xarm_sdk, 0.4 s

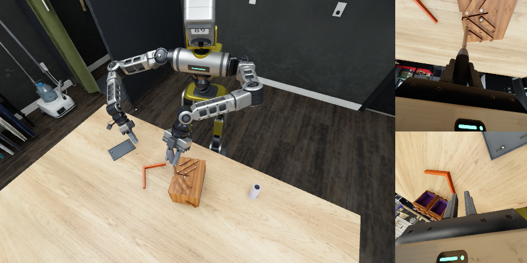R 446 -296 125, 27 46 -84, -76 -44 -48, 16. L 606 5 297, 51 -20 -83, 36 93 0, 29. Base. Camera 969 240 1000, -60 -18 -78, -25 97 -3
right.set_servo_cartesian([445.6, -296.1, 124.8, -150.2, 13.3, -52.5])
right.set_gripper_position(123)
left.set_servo_cartesian([606.0, 5.1, 297.4, -179.7, 33.4, 159.1])
left.set_gripper_position(226)
base.move(0.0, 0.0, 0.0)

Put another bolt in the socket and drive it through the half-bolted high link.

right.set_servo_cartesian([427.1, -342.0, 104.3, -169.5, 15.0, -85.6])
right.set_gripper_position(154)
left.set_servo_cartesian([605.6, 5.0, 298.4, -179.8, 33.5, 159.0])
left.set_gripper_position(151)
